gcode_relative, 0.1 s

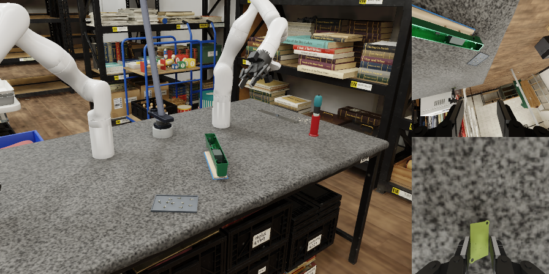R 318 -801 36, 11 -1 -99, -4 -100 0, 26. L 458 132 336, 24 -77 -59, 96 11 26, 46. Camera 1412 -773 628, -75 55 -37, 59 81 1

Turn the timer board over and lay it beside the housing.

T1 G91 G1 X0.9 Y1.0 Z-0.3 A0.0 B0.0 C0.0 S31.2
